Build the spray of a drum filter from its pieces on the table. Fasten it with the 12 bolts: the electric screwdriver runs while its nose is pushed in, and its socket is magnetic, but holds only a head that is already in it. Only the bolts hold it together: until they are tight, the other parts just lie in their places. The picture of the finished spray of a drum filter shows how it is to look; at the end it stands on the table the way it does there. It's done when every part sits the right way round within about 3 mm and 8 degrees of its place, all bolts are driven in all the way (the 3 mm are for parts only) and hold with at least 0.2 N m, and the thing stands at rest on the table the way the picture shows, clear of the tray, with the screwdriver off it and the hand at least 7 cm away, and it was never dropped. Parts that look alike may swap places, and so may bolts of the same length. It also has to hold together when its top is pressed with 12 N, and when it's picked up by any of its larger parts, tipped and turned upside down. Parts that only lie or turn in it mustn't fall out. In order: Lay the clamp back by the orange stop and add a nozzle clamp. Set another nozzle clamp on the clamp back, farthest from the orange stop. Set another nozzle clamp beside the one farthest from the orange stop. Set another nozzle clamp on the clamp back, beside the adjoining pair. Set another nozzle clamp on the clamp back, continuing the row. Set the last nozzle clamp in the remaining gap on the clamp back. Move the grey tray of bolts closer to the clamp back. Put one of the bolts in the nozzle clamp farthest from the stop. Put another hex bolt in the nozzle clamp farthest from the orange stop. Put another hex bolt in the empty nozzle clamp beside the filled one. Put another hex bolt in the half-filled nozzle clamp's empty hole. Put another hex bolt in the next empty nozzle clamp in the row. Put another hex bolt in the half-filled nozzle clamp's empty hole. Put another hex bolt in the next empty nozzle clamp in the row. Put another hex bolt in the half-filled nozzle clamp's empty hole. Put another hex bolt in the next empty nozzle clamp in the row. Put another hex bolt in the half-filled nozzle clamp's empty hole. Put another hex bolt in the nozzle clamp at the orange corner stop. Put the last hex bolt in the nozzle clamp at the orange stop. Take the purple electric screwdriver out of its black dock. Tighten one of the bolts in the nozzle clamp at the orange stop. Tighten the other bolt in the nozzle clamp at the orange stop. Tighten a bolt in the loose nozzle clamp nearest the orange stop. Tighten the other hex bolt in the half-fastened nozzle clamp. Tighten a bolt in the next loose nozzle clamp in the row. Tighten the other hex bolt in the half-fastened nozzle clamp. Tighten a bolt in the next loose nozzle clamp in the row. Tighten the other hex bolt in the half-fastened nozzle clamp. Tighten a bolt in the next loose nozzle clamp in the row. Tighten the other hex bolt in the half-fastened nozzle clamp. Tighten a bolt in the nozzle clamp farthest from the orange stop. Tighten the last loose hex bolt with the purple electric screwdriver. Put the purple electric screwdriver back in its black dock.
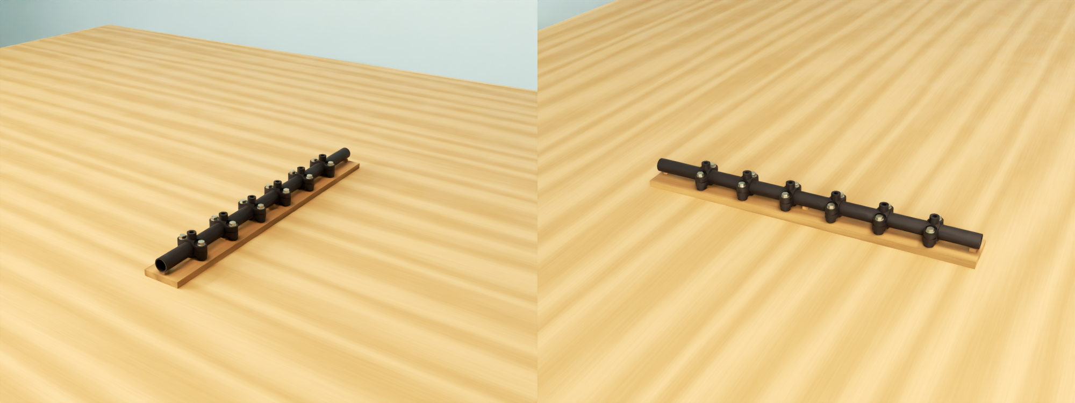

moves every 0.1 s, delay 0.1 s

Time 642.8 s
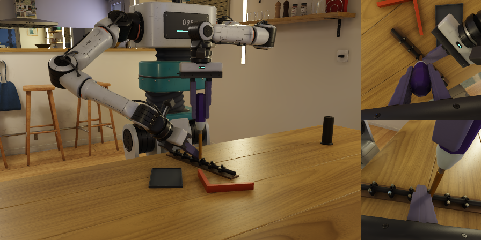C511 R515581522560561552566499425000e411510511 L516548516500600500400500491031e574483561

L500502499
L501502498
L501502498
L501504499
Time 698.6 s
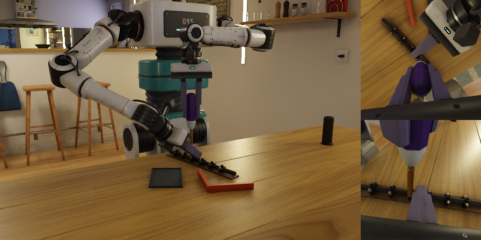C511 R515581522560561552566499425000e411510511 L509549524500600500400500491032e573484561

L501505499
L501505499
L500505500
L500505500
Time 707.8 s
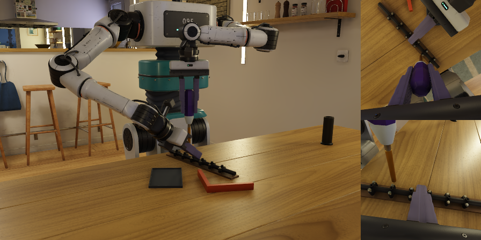C511 R515581522560561552566499425000e411510511 L508547536500600500400500491032e577484563

L500500500
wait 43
L499500499
L498500498
L497500498
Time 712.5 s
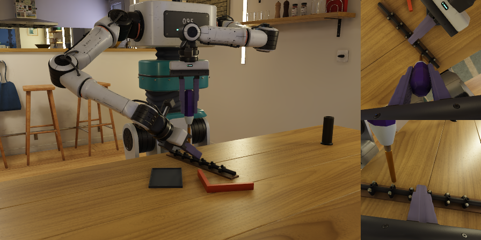C511 R515581522560561552566499425000e411510511 L508547536500600500400500491032e576484562

L497500498
L497501498
L498501499
L499501500
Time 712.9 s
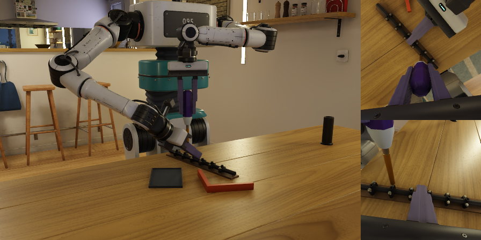C511 R515581522560561552566499425000e411510511 L506548535500600500400500491032e575485562

L500502500
L501503499
L501503499
L501503499
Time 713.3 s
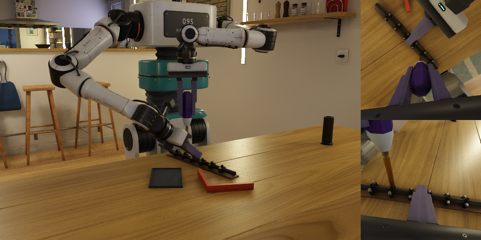C511 R515581522560561552566499425000e411510511 L506549535500600500400500491032e575485562

L501504500
hold
hold
hold
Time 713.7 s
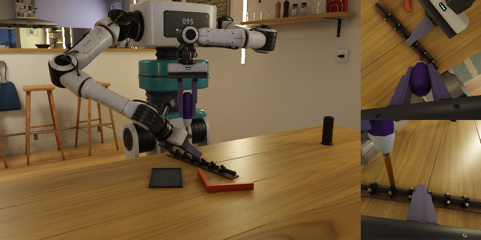C511 R515581522560561552566499425000e411510511 L507549535500600500400500492032e575485562

hold
hold
hold
hold
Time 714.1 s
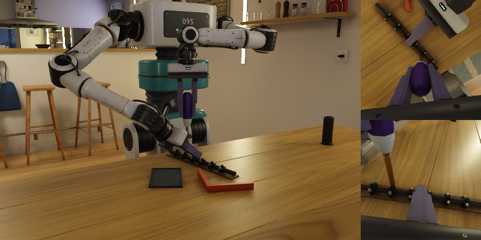C511 R515581522560561552566499425000e411510511 L507549535500600500400500491032e575485562

hold
hold
hold
hold
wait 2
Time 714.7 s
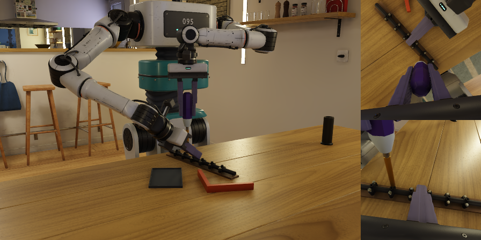C511 R515581522560561552566499425000e411510511 L507549535500600500400500491032e575485562

hold
hold
hold
hold
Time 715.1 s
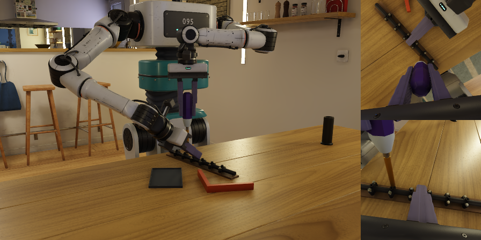C511 R515581522560561552566499425000e411510511 L507549535500600500400500491032e575485562

hold
hold
hold
hold
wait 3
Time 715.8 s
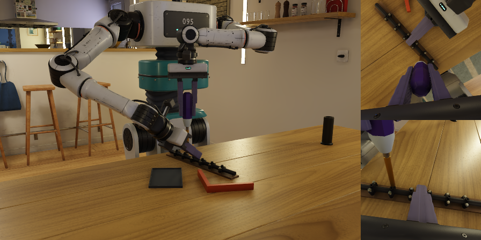C511 R515581522560561552566499425000e411510511 L507549535500600500400500491032e575485562

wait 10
L500504500
hold
L501504500
L501504499
hold
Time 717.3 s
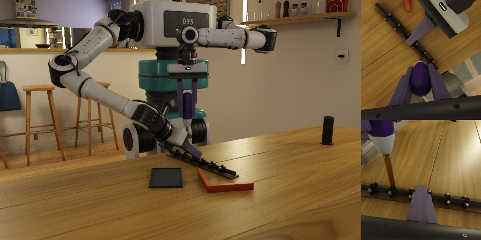C511 R515581522560561552566499425000e411510511 L507549535500600500400500492032e575486562

L501504500
hold
L501504500
hold
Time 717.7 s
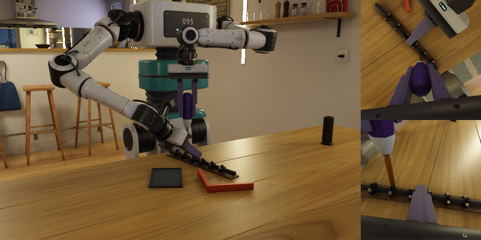C511 R515581522560561552566499425000e411510511 L507550535500600500400500492032e575486562

hold
L500504500
hold
L500505499
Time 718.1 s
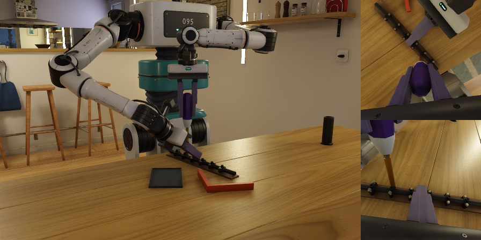C511 R515581522560561552566499425000e411510511 L507550535500600500400500491032e575486562

hold
L501504500
hold
hold
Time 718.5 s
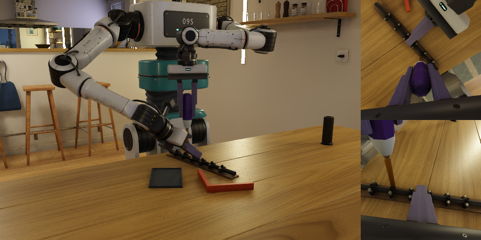C511 R515581522560561552566499425000e411510511 L507550535500600500400500491032e575486562

hold
hold
L501504499
hold
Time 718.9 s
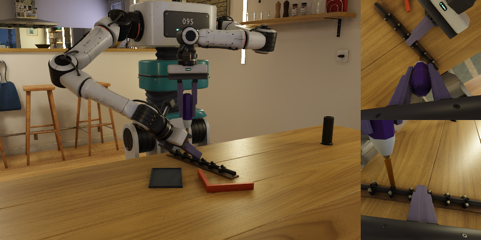C511 R515581522560561552566499425000e411510511 L507550535500600500400500492032e575486562

hold
L500504500
hold
hold
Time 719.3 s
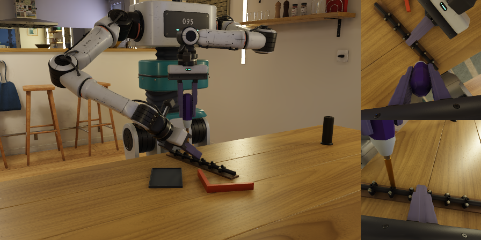C511 R515581522560561552566499425000e411510511 L507550535500600500400500491032e575486562

L501504500
hold
hold
hold
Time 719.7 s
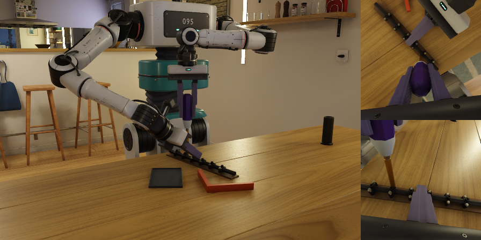C511 R515581522560561552566499425000e411510511 L507550535500600500400500491032e575486562

hold
L501504500
L501505500
hold
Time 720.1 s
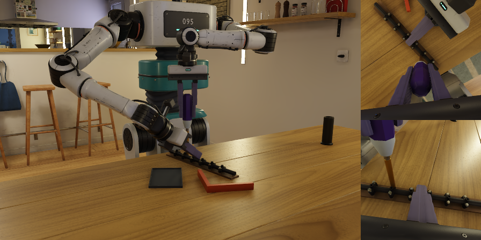C511 R515581522560561552566499425000e411510511 L507551535500600500400500491032e575486562

hold
hold
hold
hold
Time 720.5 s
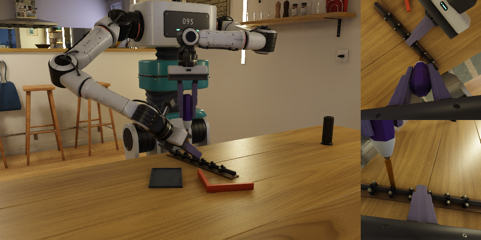C511 R515581522560561552566499425000e411510511 L507551535500600500400500491032e575486562

hold
hold
hold
hold
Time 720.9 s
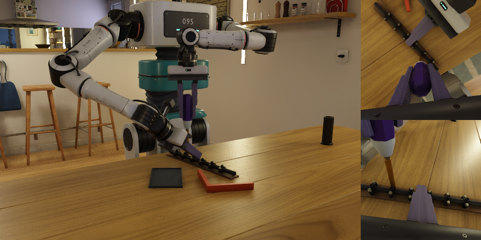C511 R515581522560561552566499425000e411510511 L507551535500600500400500491032e575486562

hold
hold
hold
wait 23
L500501500
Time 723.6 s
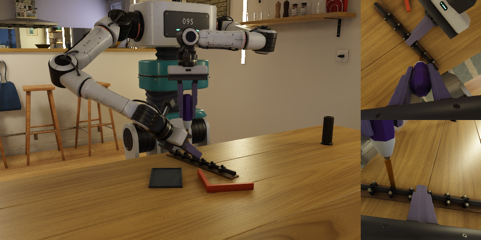C511 R515581522560561552566499425000e411510511 L507551535500600500400500491032e575486562

L500497500
L498492499
L495487497
L492487496
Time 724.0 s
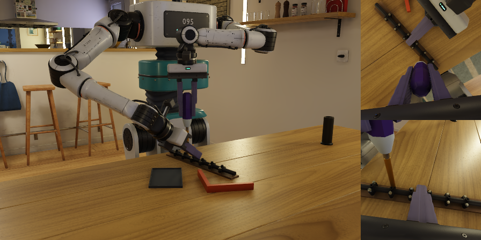C511 R515581522560561552566499425000e411510511 L506547535500600501400500491032e574484561

L492497495
L496502497
L498501499
hold
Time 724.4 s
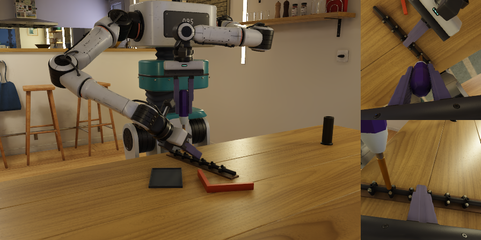C511 R515581522560561552566499425000e411510511 L503547534500600500400500491032e572484560

hold
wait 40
L500500498
L499500496
L499501496
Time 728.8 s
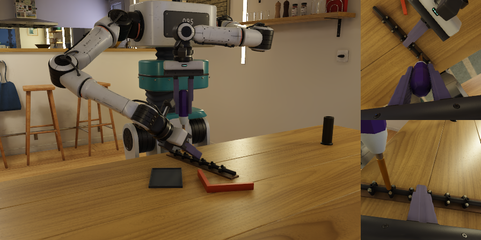C511 R515581522560561552566499425000e411510511 L503547533500600500400500492032e571484560

L499502496
L499503497
L499503498
L500504499
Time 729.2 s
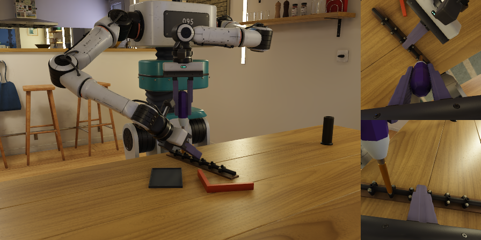C511 R515581522560561552566499425000e411510511 L503548532500600500400500491032e571484560

L501506499
L501506499
hold
L500505500
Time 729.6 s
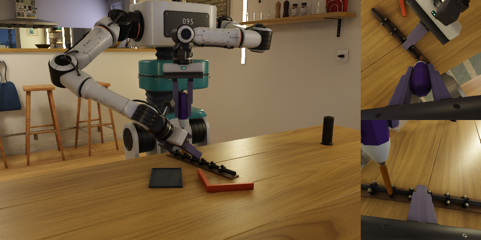C511 R515581522560561552566499425000e411510511 L503549532500600500400500492032e571485560

hold
L501505500
hold
hold
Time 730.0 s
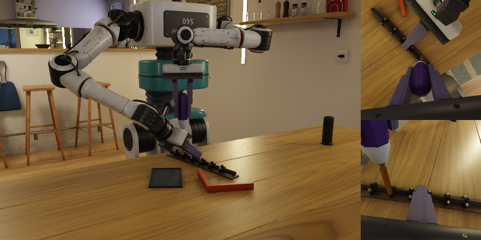C511 R515581522560561552566499425000e411510511 L503550532500600500400500491032e571485560

hold
hold
hold
L500505500
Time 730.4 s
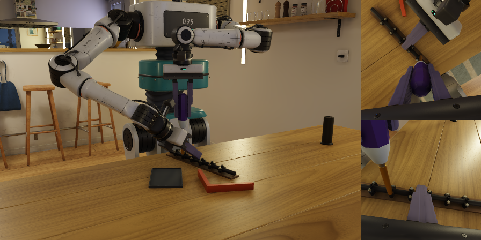C511 R515581522560561552566499425000e411510511 L503550532500600500400500491032e571485560

hold
hold
hold
hold
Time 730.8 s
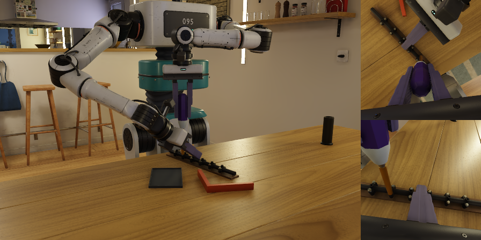C511 R515581522560561552566499425000e411510511 L503550532500600500400500491032e570485560

hold
hold
hold
L501505500
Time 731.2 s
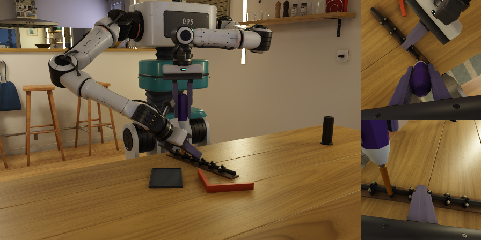C511 R515581522560561552566499425000e411510511 L503550532500600500400500491032e570485560

hold
hold
L500504499
hold
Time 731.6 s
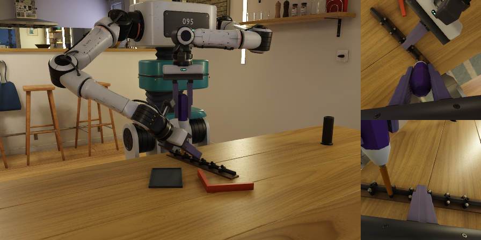C511 R515581522560561552566499425000e411510511 L503550532500600500400500491032e571485560

hold
hold
hold
hold
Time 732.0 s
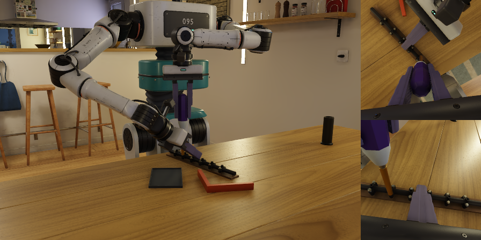C511 R515581522560561552566499425000e411510511 L503550532500600500400500491032e570485560

L501505500
hold
hold
hold
